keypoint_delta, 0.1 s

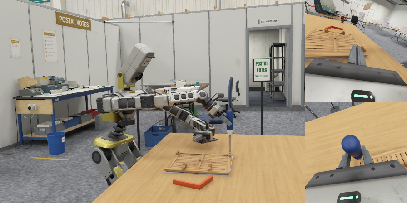R 401 329 1695, 69 68 -24, -33 0 -95, 33. L 231 447 1833, -56 4 -82, -83 0 56, 2. Base. Camera 529, 0 12 99, 100 4 0

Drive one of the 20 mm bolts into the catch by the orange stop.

R501506499495502493501502511 L500500500497501502504501497 B500500500
